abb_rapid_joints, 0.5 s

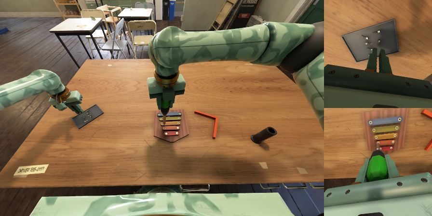R joints 109 17 -94 106 129 -104 111, 427 -16 213, 1 0 -100, 17 -98 0, 34. L joints 80 64 -84 82 110 -91 62, 513 445 60, 0 0 -100, -28 96 0, 7. Torso joints 274. Base. Camera 167 -1 540, 60 -1 -80, -1 -100 0
T_ROB_R: MoveAbsJ [109.0,16.9,-94.2,106.0,129.4,-103.7,111.1], vmax, fine, tool0;
T_ROB_R: g_MoveTo 34.2;
T_ROB_L: MoveAbsJ [80.3,63.6,-84.5,82.2,109.7,-91.4,62.2], vmax, fine, tool0;
T_ROB_L: g_MoveTo 7.1;
Set_torso [273.9];
Set_base [0.0,0.0,0.0];

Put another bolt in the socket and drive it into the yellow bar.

T_ROB_R: MoveAbsJ [107.8,16.9,-94.8,106.8,127.5,-102.8,111.5], vmax, fine, tool0;
T_ROB_R: g_MoveTo 0.0;
T_ROB_L: MoveAbsJ [78.2,62.8,-84.5,80.7,108.1,-88.7,60.5], vmax, fine, tool0;
T_ROB_L: g_MoveTo 8.5;
